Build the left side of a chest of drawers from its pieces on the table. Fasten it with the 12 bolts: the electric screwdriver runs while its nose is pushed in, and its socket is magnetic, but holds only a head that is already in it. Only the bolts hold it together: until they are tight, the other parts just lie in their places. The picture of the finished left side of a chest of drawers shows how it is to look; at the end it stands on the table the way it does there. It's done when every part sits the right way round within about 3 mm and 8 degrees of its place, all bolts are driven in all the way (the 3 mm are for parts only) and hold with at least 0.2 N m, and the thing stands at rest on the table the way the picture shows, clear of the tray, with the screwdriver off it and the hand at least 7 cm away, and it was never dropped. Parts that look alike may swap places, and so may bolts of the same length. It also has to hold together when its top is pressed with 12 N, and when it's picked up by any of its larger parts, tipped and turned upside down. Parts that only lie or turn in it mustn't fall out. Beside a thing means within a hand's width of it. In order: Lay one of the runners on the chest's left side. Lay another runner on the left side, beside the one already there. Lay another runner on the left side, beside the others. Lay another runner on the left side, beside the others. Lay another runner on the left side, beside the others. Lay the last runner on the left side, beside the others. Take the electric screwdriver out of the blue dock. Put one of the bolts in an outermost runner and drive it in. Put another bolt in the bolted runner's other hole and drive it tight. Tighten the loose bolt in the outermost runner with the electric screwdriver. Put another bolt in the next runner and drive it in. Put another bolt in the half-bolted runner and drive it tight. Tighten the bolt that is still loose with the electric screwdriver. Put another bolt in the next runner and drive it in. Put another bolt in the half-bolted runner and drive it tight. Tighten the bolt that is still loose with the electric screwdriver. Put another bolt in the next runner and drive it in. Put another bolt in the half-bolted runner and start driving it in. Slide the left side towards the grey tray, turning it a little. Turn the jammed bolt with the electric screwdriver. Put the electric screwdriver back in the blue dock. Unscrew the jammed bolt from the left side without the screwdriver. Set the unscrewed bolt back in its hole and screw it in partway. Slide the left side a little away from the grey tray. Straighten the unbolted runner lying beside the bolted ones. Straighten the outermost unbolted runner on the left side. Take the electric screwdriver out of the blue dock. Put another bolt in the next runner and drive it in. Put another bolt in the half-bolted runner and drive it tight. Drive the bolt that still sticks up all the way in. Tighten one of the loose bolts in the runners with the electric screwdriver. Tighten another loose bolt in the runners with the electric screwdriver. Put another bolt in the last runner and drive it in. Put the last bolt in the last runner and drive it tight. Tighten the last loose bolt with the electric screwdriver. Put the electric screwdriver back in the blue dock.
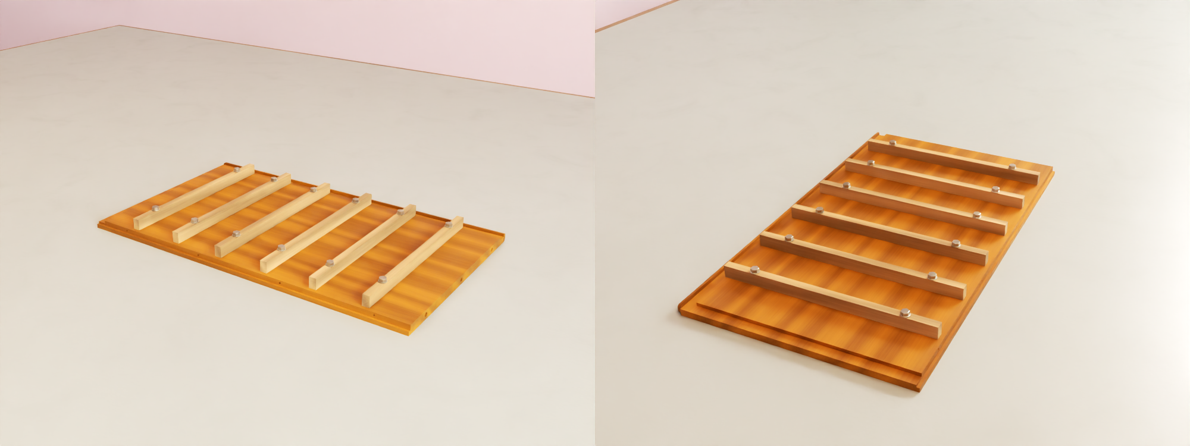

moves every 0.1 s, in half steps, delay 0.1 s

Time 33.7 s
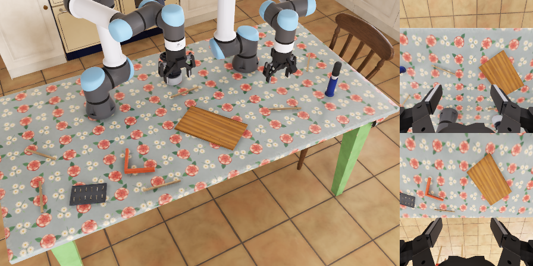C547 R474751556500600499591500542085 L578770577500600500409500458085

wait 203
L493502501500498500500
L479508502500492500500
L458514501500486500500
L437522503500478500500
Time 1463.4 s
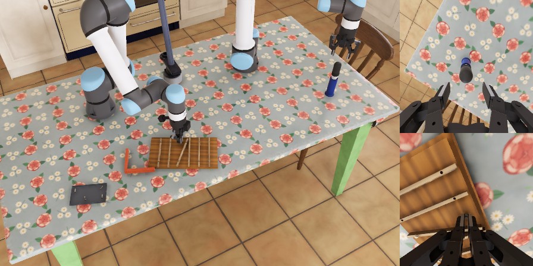C547 R471839555501600499542500591005 L664786640498600495411500546061

hold
hold
hold
hold
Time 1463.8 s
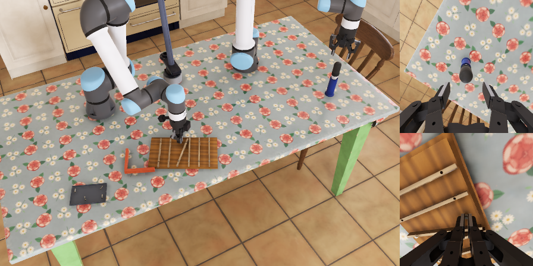C547 R471839555501600499542500591005 L664786640498600495411500546061

hold
hold
hold
hold
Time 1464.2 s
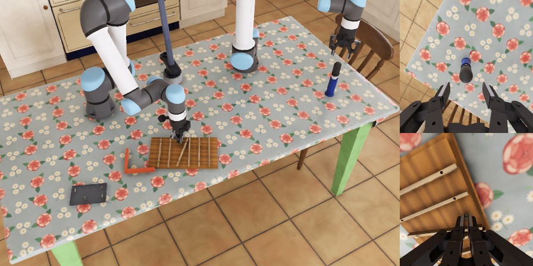C547 R471839555501600499542500591005 L664786640498600495411500546061

hold
hold
hold
R500502500499492502500
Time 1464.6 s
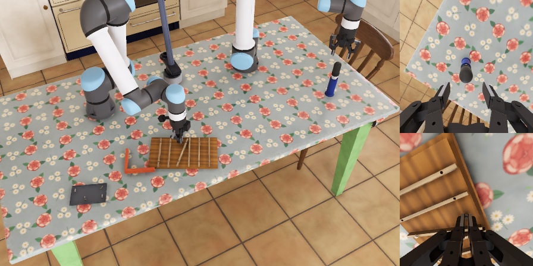C547 R471839555501600499542500591005 L664786640498600495411500546061

R500502500499480502500
R500502500500478500500
hold
R500502500500496500500
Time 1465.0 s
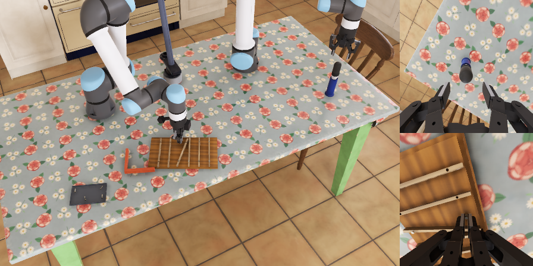C547 R471839555501600499530500595005 L664786640498600495411500546061

hold
hold
hold
hold
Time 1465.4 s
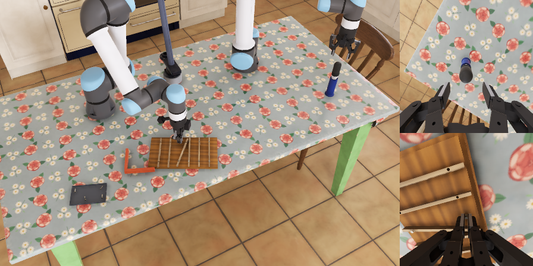C547 R471839555501600499530501595005 L664786640498600495411500546061

hold
hold
hold
hold
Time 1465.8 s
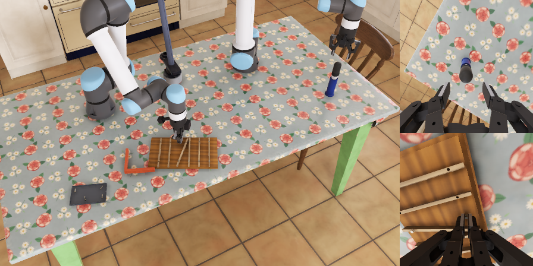C547 R471839555501600499530500595005 L664786640498600495411500546061

hold
hold
hold
hold
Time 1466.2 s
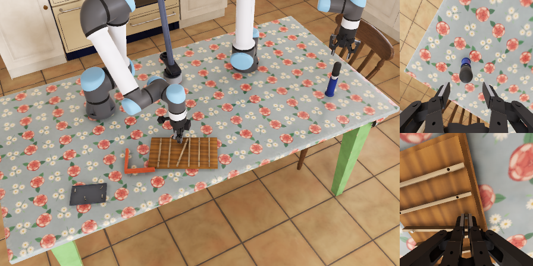C547 R471839555501600499530500595005 L664786640498600495411500546061

hold
hold
hold
hold
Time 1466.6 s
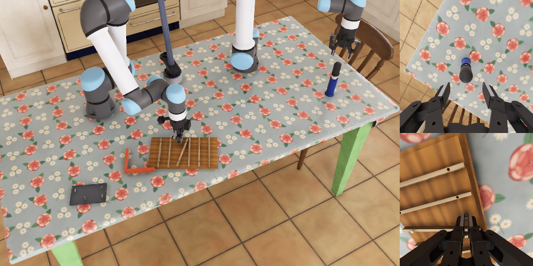C547 R471839555501600499530501595005 L664786640498600495411500546061

hold
hold
hold
hold
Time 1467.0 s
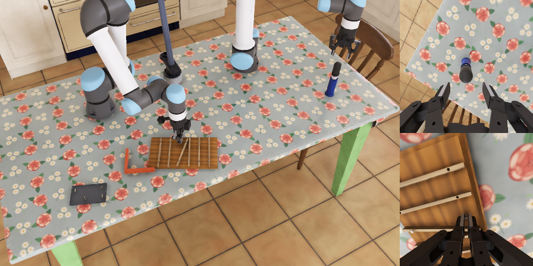C547 R471839555501600499530501595005 L664786640498600495411500546061

hold
hold
hold
hold
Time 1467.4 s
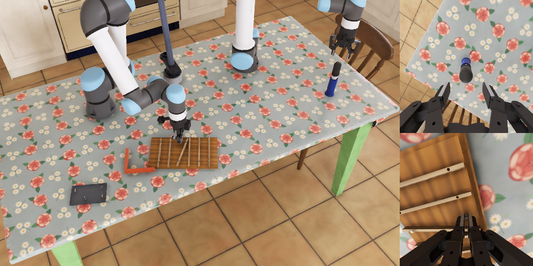C547 R471839555501600499530501596005 L664786640498600495411500546061

hold
hold
hold
hold
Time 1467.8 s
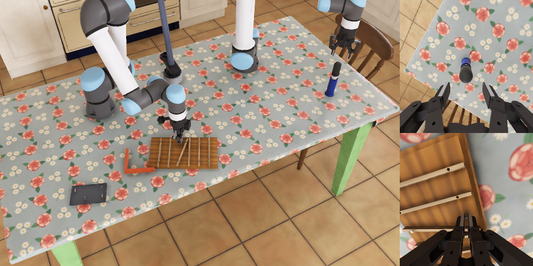C547 R471839555501600499530501596005 L664786640498600495411500546061

hold
hold
hold
hold
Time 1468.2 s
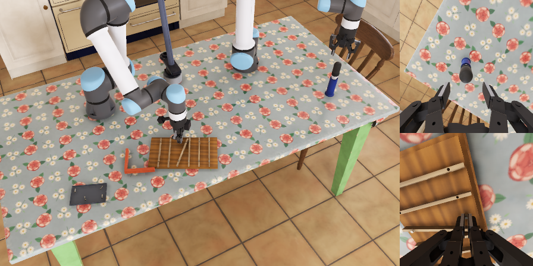C547 R471839555501600499530501596005 L664786640498600495411500546061

hold
hold
hold
hold
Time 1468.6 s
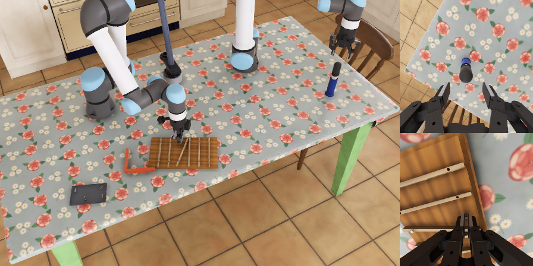C547 R471839555501600499530500596005 L664786640498600495411500546061

hold
hold
hold
hold
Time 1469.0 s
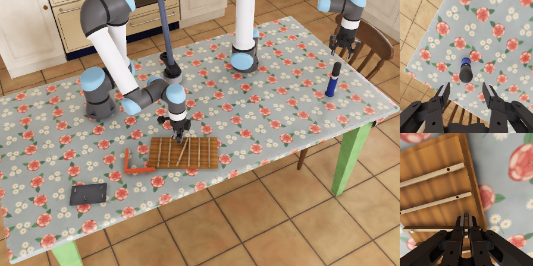C547 R471839555501600499530500596005 L664786640498600495411500546061

hold
hold
hold
hold
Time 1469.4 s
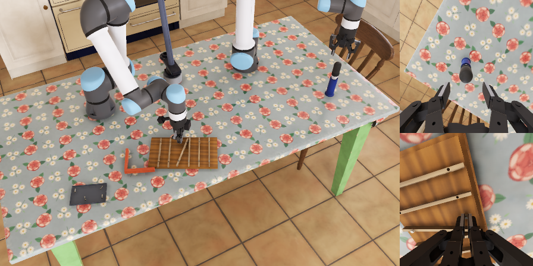C547 R471839555501600499530500596005 L664786640498600495411500546061

hold
hold
hold
hold
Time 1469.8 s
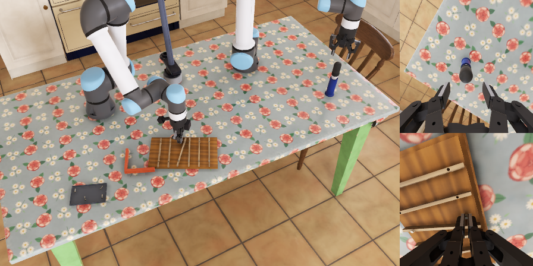C547 R471839555501600499530500596005 L664786640498600495411500546061

hold
hold
hold
hold
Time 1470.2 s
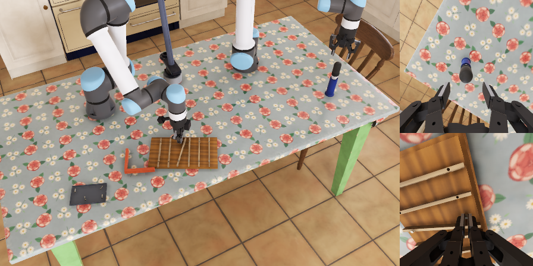C547 R471839555501600499530500596005 L664786640498600495411500546061

hold
hold
hold
hold
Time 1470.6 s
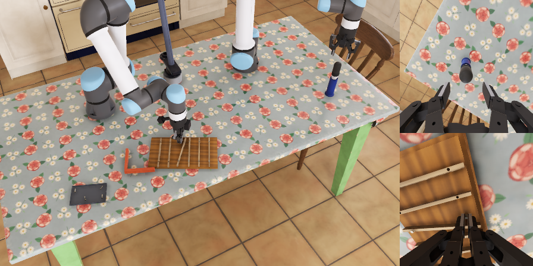C547 R471839555501600499530500596005 L664786640498600495411500546061

hold
hold
hold
hold
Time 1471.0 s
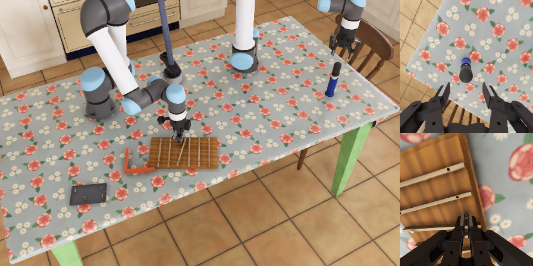C547 R471839555501600499530500596005 L664786640498600495411500546061

hold
hold
hold
hold
